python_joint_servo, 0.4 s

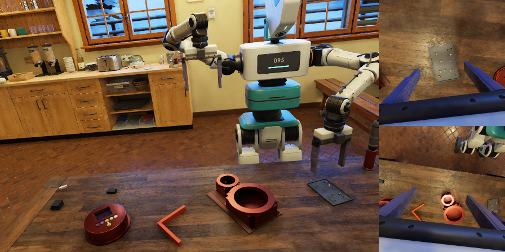R joints -8 118 35 107 -56 103 -149, 345 -373 436, 0 0 -100, 0 100 0, 128. L joints 91 17 -109 72 97 -73 68, 536 93 117, -1 -1 -100, -24 97 0, 114. Torso joints 399. Base. Camera 1407 -375 718, -91 -7 -40, -3 99 -10
right.servo_j([-0.147, 2.056, 0.605, 1.862, -0.969, 1.803, -2.593])
right.gripper.move(0.128)
left.servo_j([1.588, 0.300, -1.898, 1.259, 1.700, -1.269, 1.181])
left.gripper.move(0.114)
torso.move(0.399)
base.move(0.000, 0.000, 0.000)

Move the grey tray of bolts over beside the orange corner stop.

right.servo_j([-0.147, 2.049, 0.601, 1.871, -0.976, 1.797, -2.589])
left.servo_j([1.475, 0.256, -1.919, 1.090, 1.668, -1.192, 1.124])
torso.move(0.403)
